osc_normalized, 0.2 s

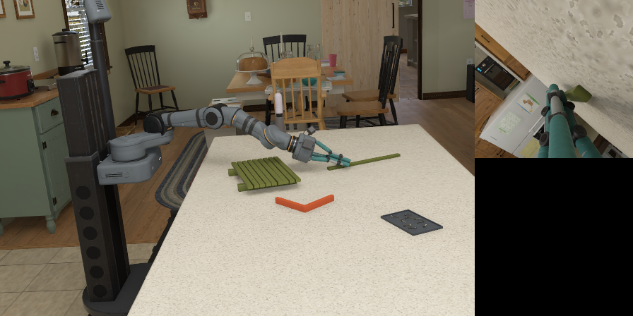R 914 -110 22, 92 -4 -38, -38 1 -92, 3. Base. Camera 723 -2123 631, -10 96 -27, 99 8 -8

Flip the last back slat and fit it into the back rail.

[-0.067, 0.092, 0.000, 0.000, 0.000, 0.000, 0.90, 0.000, 0.000, 0.000]
